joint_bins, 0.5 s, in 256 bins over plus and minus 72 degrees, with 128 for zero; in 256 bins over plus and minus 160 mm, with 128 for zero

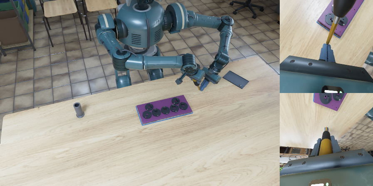R joints 97 -1 -91 70 -64 68 -53, 435 175 224, -17 47 -87, -87 -49 -10, 30. L joints 45 77 -58 116 95 -58 141, 404 263 88, 18 -48 -86, -94 -34 0, 1. Torso joints 343. Base. Camera 1074 -352 1031, -61 20 -77, 31 95 1

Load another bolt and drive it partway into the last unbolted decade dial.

128 128 128 128 128 128 128 0 128 128 128 128 129 128 128 31 128 128 128 128
